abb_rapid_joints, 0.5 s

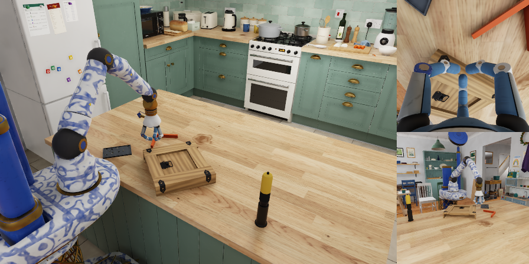R joints -22 43 -16 98 16 41 28, 542 84 86, 1 0 -100, 86 -51 1, 13, tips 0 -14 133, 12 7 133, -13 8 133. Torso joints 534. Base. Camera -383 -873 868, 71 51 -49, 59 -81 0
MoveAbsJ [-21.9,42.9,-16.1,98.0,16.5,41.1,28.3], vmax, fine, tool0;
g_MoveTo 13.0;
Set_thumb [0.0,-14.3,132.7];
Set_index [12.2,7.2,132.6];
Set_middle [-12.9,7.7,132.7];
Set_torso [533.9];
Set_base [0.0,0.0,0.0];

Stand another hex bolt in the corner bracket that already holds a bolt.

MoveAbsJ [-32.0,39.5,-10.5,104.8,11.0,36.7,23.4], vmax, fine, tool0;
g_MoveTo 13.2;
Set_thumb [0.0,-14.8,132.7];
Set_index [11.9,6.7,132.2];
Set_middle [-13.6,8.2,132.8];
